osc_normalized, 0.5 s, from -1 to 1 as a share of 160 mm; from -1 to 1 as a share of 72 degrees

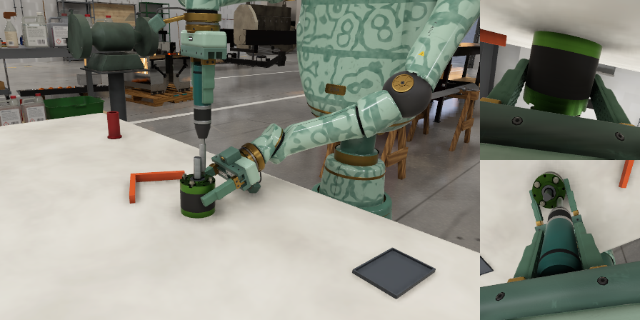R 532 -55 238, 0 0 -100, -24 -97 0, 35. L 557 -40 42, 91 -17 -37, 18 98 0, 72. Base. Camera 1001 544 367, -66 -68 -33, -73 69 3

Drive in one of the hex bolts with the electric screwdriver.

[0.002, -0.001, -0.075, 0.000, 0.000, 0.000, 1.00, 0.000, 0.000, 0.000, 0.000, 0.000, 0.000, -0.13, 0.000, 0.000, 0.000]
